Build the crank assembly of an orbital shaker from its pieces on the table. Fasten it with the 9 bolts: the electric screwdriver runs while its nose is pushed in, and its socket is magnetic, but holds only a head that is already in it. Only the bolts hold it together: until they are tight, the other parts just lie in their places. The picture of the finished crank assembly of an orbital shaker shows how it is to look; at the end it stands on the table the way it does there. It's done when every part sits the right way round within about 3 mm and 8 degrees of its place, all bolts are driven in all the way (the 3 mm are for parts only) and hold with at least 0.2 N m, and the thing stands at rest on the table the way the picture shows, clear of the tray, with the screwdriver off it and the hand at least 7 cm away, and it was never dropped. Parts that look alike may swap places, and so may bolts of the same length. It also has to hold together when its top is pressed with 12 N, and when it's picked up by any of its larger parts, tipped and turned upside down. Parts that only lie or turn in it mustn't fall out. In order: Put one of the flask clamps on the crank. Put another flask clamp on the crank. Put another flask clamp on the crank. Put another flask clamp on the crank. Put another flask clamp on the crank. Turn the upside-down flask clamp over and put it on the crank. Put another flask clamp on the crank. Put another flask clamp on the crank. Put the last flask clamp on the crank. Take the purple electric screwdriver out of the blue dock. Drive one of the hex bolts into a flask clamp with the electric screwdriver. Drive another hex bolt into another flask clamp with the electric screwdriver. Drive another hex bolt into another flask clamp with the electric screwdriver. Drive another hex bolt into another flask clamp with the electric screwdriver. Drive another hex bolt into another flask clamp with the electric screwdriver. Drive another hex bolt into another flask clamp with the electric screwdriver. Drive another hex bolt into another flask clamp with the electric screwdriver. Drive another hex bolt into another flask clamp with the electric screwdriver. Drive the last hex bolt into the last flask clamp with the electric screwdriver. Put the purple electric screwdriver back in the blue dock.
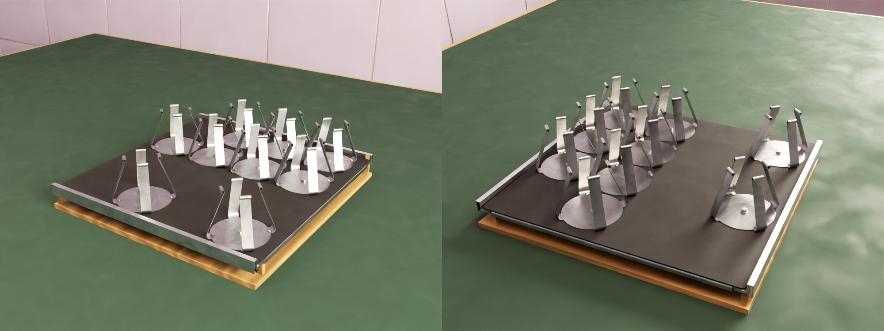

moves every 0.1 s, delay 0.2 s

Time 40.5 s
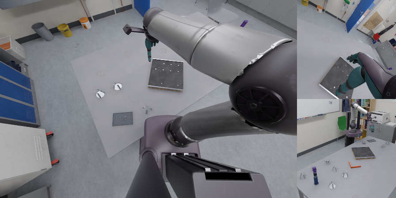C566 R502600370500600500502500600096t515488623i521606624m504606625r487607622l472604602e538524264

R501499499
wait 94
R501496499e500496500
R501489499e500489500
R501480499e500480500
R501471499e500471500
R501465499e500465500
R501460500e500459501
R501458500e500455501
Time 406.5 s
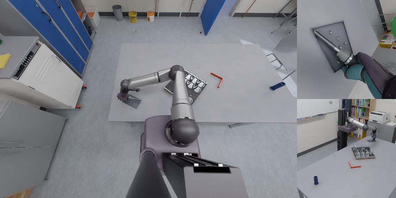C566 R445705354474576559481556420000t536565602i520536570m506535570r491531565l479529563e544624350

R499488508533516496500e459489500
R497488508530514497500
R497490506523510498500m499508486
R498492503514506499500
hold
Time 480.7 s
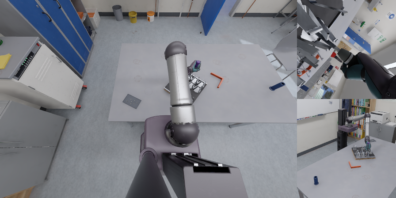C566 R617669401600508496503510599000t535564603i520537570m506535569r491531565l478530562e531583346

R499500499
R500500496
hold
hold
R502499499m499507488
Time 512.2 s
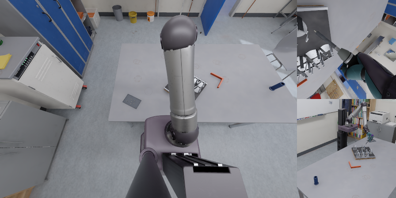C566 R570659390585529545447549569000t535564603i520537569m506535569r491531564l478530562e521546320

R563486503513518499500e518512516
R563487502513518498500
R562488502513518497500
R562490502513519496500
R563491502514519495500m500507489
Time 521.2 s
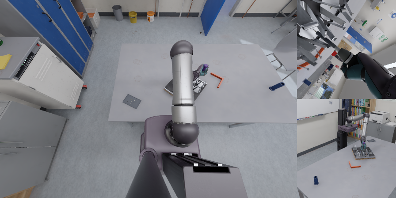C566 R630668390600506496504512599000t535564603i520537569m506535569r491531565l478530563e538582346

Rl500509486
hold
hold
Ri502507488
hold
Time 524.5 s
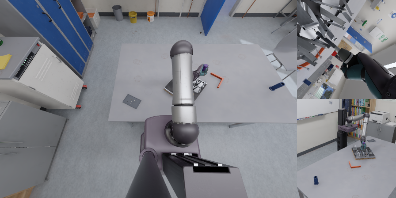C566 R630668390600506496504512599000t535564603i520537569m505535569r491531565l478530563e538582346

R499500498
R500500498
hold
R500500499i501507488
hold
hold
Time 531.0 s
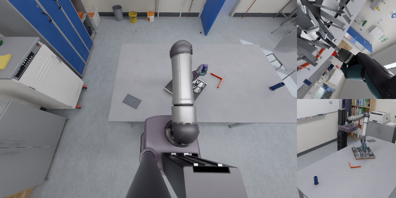C566 R629668390600507496504512599000t535564603i520537569m505536570r491531564l478530562e537582346

hold
R501499499
R501499499
R501499500
hold
R500499500
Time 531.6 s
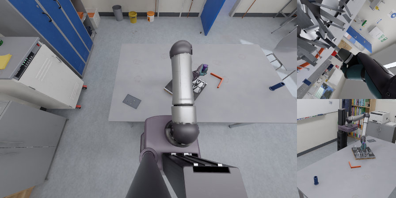C566 R629668390600506496504511599000t535564603i520537569m505535569r491531564l478530562e537582346

R499499500
R498499499i500508489
R499499498
R500499497m500508490
hold
R500499498l501510486
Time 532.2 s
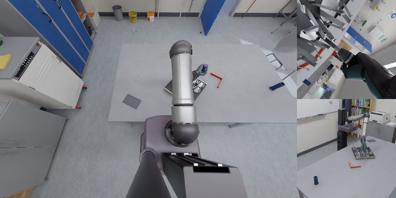C566 R629668390600506496503511599000t535564603i520537569m505535569r491531564l478530562e537582346

R500499499i501508488
hold
hold
hold
Rl500509486
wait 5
Rl500509486
hold
hold
hold
Ri502508488
hold
Rm500509491
hold
hold
R500501500
R501503500
Ri501508488
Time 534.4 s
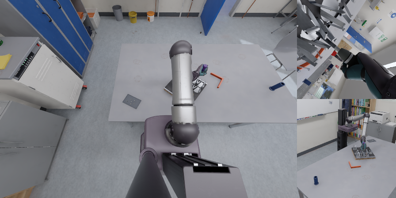C566 R629668390600506496504511599000t535564603i520537569m506536570r491531564l479530562e537582346

R501503499m500507489
R501502500
R500502501
hold
Rm500507488
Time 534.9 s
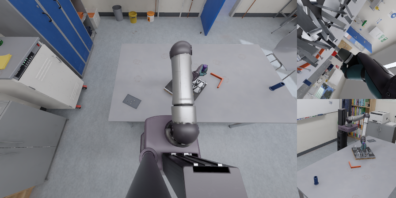C566 R629669390600507496503511599000t535564603i520537569m506536570r491531564l479530562e537583346

R501500499i501508488
R502500497
hold
R502500497
R500500498
R498499499i500508488
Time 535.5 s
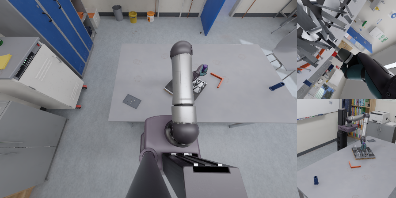C566 R630669390600508496503511599000t535564603i520537569m506535569r491531564l478530562e538582346

R497500499r498510490
hold
R500500500
R502500500l500509486
R503500501m500508490
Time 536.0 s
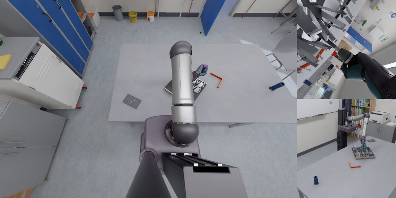C566 R629669390600507496504511599000t535564603i519537569m506535569r491531564l478530562e537583346

Rr499510490
R502499500
R501499499i501508489
hold
hold
hold
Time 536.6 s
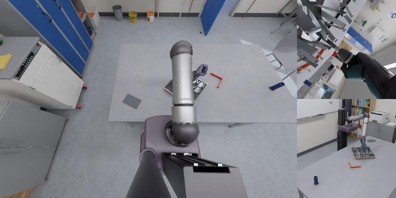C566 R630669391600508496503512599000t535564603i519537569m506535569r491531564l478530562e538582346

R500499499m499508490
hold
hold
hold
R501499499i502508488
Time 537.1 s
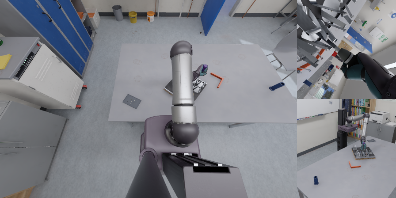C566 R629669390600507496503512599000t535564603i520537569m505535569r491531564l478530562e538582346

Re475516504
hold
hold
hold
Rm500509491
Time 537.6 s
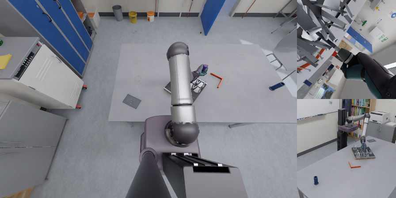C566 R629669390600507496503512599000t535564603i520537569m505535569r491531564l478530562e533585347

hold
Ri501508489
hold
hold
Rm500508489
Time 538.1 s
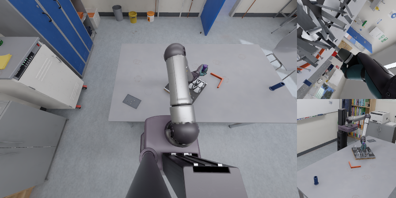C566 R630669390600507496503511599000t535564603i520537569m505536570r491531564l478530562e531586347

hold
hold
R500500499m500507489
R500502499
R500504499m500507488
R500506499
R500506499
R501504499i500508489
R501502499
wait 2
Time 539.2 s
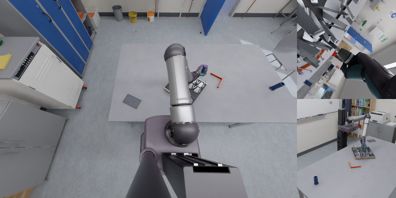C566 R630670390600508496503511599000t535564603i520537569m505535569r491531564l478530562e532587348

Rr499510490
R501503499
hold
R501502499i501508489
Rm500508490
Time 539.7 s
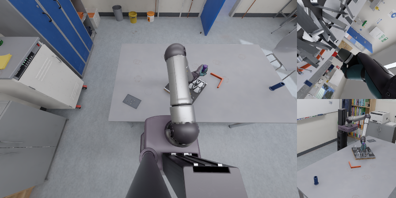C566 R630670390600508496503511599000t535564603i519537569m505535569r491531564l478530562e532586347

hold
hold
R500503499
hold
R500502499i502508489
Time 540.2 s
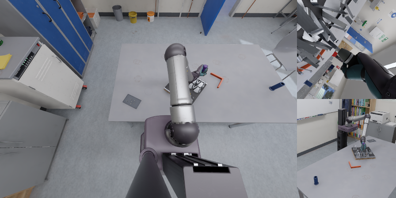C566 R630670390600508496503511599000t535564603i520537569m506535569r491531564l478530562e532586347

hold
R500502499
hold
hold
hold
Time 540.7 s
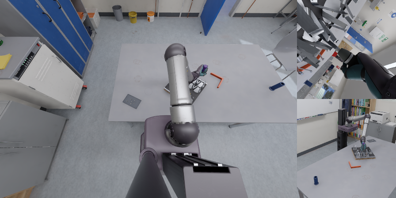C566 R630670390600508496503511599000t535564603i520537569m506535569r491531564l478530562e532586347

hold
R501503499
Ri501508489m500509491r499510491
hold
R500502499
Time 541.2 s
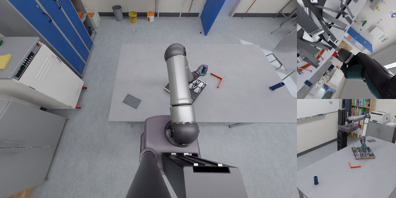C566 R630670390600508496503511599000t535564603i520537569m506535569r491531564l478530562e532586347

hold
hold
hold
hold
hold
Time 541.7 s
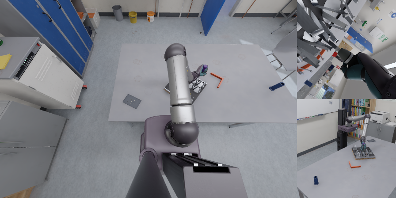C566 R630670390600508496503511599000t535564603i520537569m506535569r491531565l478530562e532586347

hold
R501503499r499510490
hold
Rm500508490
Ri500508488
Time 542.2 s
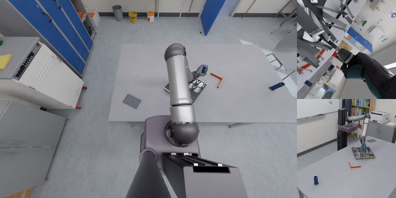C566 R630670390600508496503511599000t535564603i520537569m506535569r491531565l478530562e532586347

hold
hold
R500502499
Re472525503
hold
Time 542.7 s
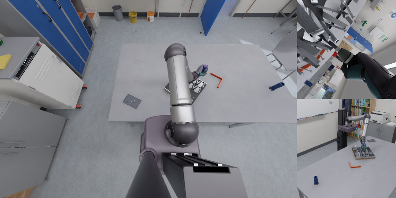C566 R630670390600508496503511599000t535564603i519537569m506535569r491531565l478530562e532586347

Ri501508489
hold
hold
R500501499
R499500499
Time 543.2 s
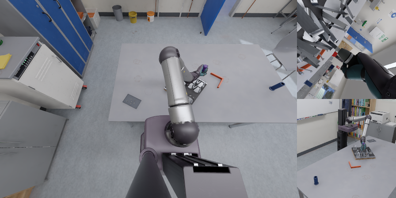C566 R630670390600508496503511599000t535564603i520537569m506535569r491531565l478530562e526591348

R499498499
R499498499
R499497499
R500497499m499508490
R500497499
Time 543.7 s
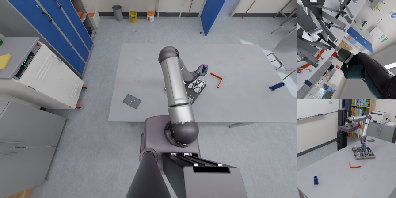C566 R630669390600508496503511599000t535564603i520537569m506535569r491531565l478530562e525590348

R500496499i502508488
R500497499
R500499499
hold
hold
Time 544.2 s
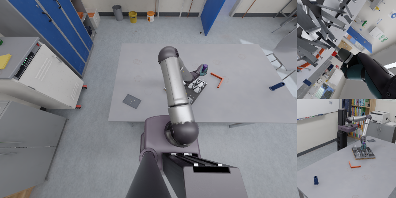C566 R629668390600507496503511599000t535564603i520537569m505535569r491531565l478530562e524590347

hold
Ri501508489
hold
Rm500509491l501510486
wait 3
Rm500508490
Rl500509486e494507500
Ri500507488
Rr498510489
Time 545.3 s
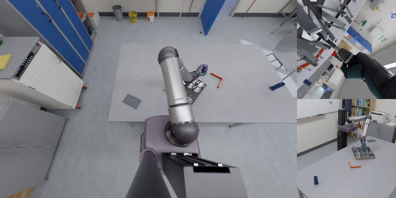C566 R629668390600507496503511599000t535564603i520537569m505535569r491531565l479530562e524590347

hold
hold
Rl500509486
hold
Rr499510490
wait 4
Ri501508489
R500500498
hold
R500501498
R501502499
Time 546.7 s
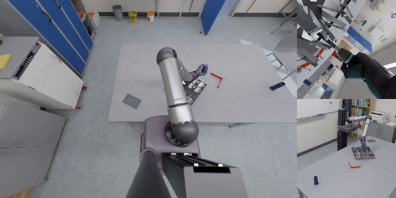C566 R629668390600506496503511599000t535564603i520537569m506535569r491531564l478530562e522591347

R500502500
R500502501
hold
R500501500
R502500498l500509486
R503500497
hold
R501500497
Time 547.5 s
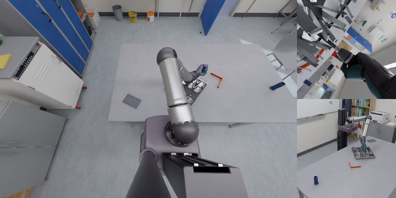C566 R629668390600507496503511599000t535564603i520537569m506535569r491531564l478530562e523591348

R498500498
R497500498
R497500499
R499500499
R502500501
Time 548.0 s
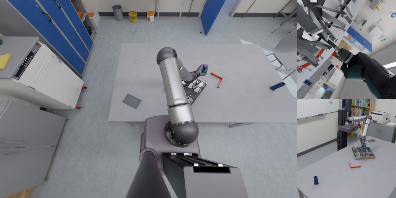C566 R629668390600507496504511599000t535564603i520537569m506535569r491531564l478530562e522591347

R504500501
Ri502507488
hold
R501499499
hold
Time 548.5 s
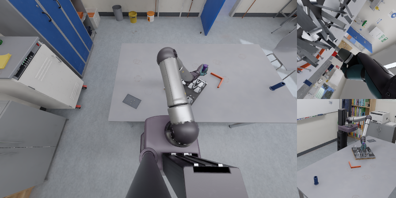C566 R630668390600507496503511599000t535564603i520537569m506535569r491531564l478530562e523591348

R500499498
hold
Ri501508488m499509491
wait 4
Ri500508488e490510501
Rr499510491
hold
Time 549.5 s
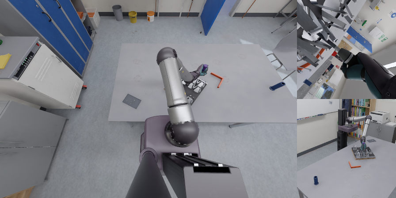C566 R629668390600507496504511599000t535564603i520537569m505535569r491531564l478530562e522591347

hold
Rm500508490
Rr499510490
hold
hold
hold
Ri501508489
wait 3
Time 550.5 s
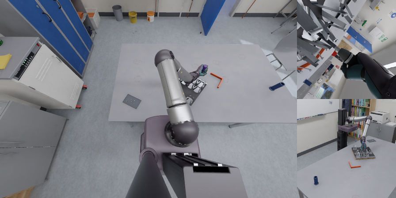C566 R629669390600507496503511599000t535564603i520537569m505535569r491531565l478530562e520594348

hold
R500501499
R500503499
R500506499
R501507499
R501505499
R501503499i502507488
R501502499
hold
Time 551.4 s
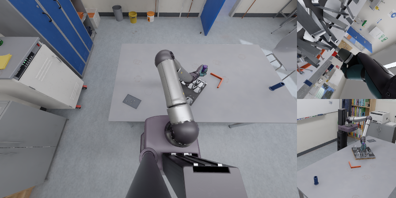C566 R630670390600508496503511599000t535564603i520537569m505535569r491531565l478530562e520595348

hold
hold
Rm500509491
Ri501508488
hold
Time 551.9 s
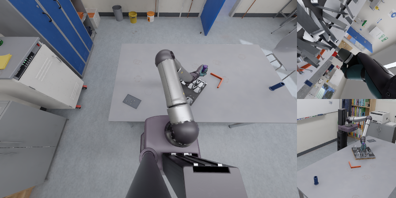C566 R630670390600508496503511599000t535564603i520537569m505535569r491531565l478530562e521595348

hold
hold
hold
hold
Ri500508489m500508490
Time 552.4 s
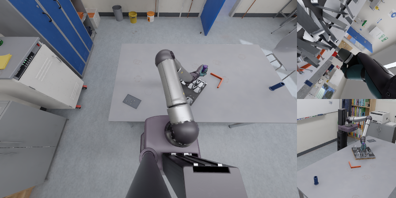C566 R630670390600508496503511599000t535564603i520537569m505535569r491531565l478530562e521595348

hold
hold
hold
hold
hold
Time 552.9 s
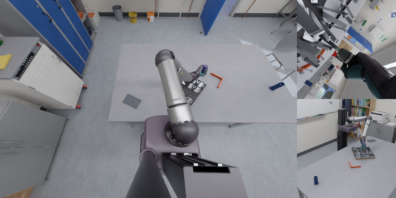C566 R630670390600508496503511599000t535564603i520537569m506535569r491531565l478530562e521595348

hold
Rr498510489
hold
Ri501508488
hold
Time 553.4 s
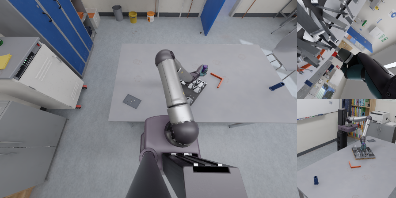C566 R630670390600508496503511599000t535564603i520537569m506535569r491531564l478530562e521595348

Rr499510490
hold
hold
hold
hold
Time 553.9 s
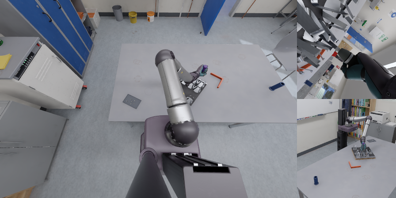C566 R630670390600508496503511599000t535564603i520537569m506535569r491531564l478530562e521595348

hold
hold
hold
R501503498i502508489r499510490
Rm500509491
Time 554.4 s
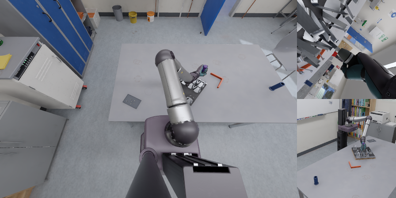C566 R630670390600508496503511599000t535564603i520537569m506535569r491531564l478530562e521595348

hold
hold
hold
hold
Ri501508489e489516500
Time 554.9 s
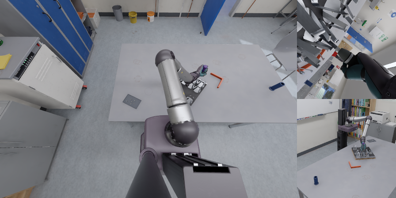C566 R630670390600508496503511599000t535564603i520537569m506535569r491531564l478530562e521595348

hold
hold
R500502499
R499501499
R499499499
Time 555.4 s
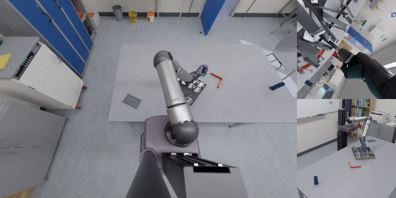C566 R630670390600508496503511599000t535564603i520537569m506535569r491531564l478530562e519596348

R499498499
R499497499i500508488
R499497499l501509486
R500497499
R500496499
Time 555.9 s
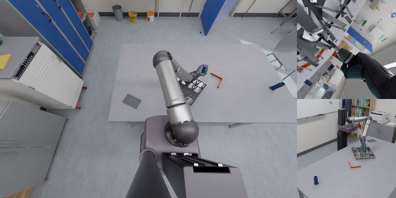C566 R629669390600508496503511599000t535564603i520537569m506535569r491531564l478530562e518596348

hold
hold
R501499499
hold
hold
R500500499
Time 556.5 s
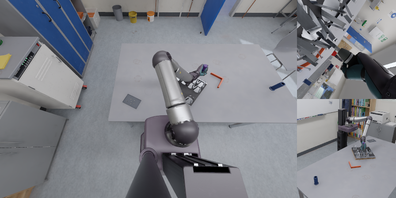C566 R629668390600506496504511599000t535564603i520537569m506535569r491531564l479530562e517596347

Rl500509486
hold
Ri501507488
Rm499508490
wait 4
R501499499
hold
hold
Rr499510491
Rm500509491
hold
hold
hold
Rr499510490
hold
hold
hold
R500500499i501508489
R500501499
hold
R501501499
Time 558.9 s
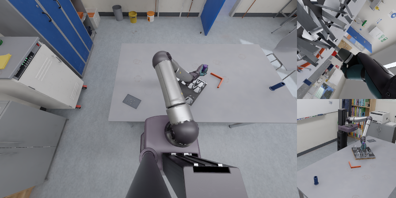C566 R629668390600506496504511599000t535564603i520537569m505535569r491531565l478530562e517596347

R500502500
R500502501
hold
R500501500
R502500498
R503500497
hold
R501500497
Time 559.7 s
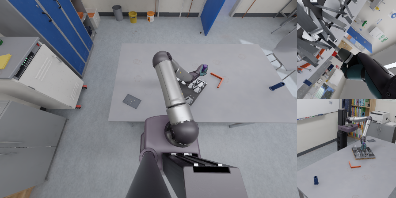C566 R629669390600507496503511599000t535564603i520537569m505535569r491531565l478530562e517596348

R499500498
R497500499
hold
Ri501507488
R502500500
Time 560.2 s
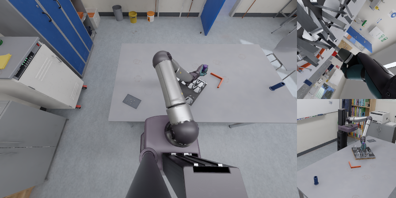C566 R629669390600507496504511599000t535564603i520537569m505535569r491531565l478530562e517596347

R503500501m500508490
hold
R502499500l500509486
R501499499
R501499498r498510490
